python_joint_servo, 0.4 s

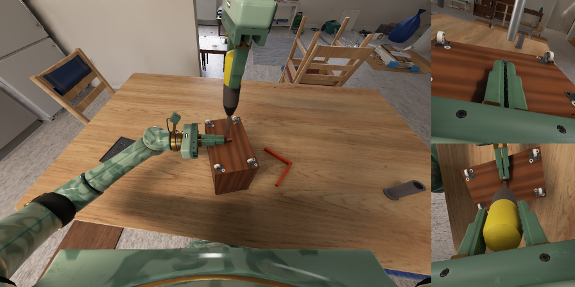R joints 123 19 -84 92 -107 121 -63, 441 -34 409, -2 8 -100, 99 14 -1, 37. L joints 38 33 -50 103 -68 46 -91, 440 -16 194, 5 -100 -2, -100 -5 0, 2. Torso joints 300. Base. Head 0 54. Camera 155 0 566, 59 0 -81, 0 -100 0
right.servo_j([2.138, 0.332, -1.472, 1.601, -1.859, 2.119, -1.099])
right.gripper.move(0.037)
left.servo_j([0.661, 0.584, -0.872, 1.790, -1.186, 0.801, -1.587])
left.gripper.move(0.002)
torso.move(0.300)
base.move(0.000, 0.000, 0.000)
head.move(0.000, 0.941)

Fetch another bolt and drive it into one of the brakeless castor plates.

right.servo_j([2.173, 0.213, -1.525, 1.526, -1.879, 2.154, -1.094])
right.gripper.move(0.000)
left.servo_j([0.661, 0.584, -0.873, 1.791, -1.187, 0.800, -1.587])
left.gripper.move(0.003)
head.move(0.000, 0.939)
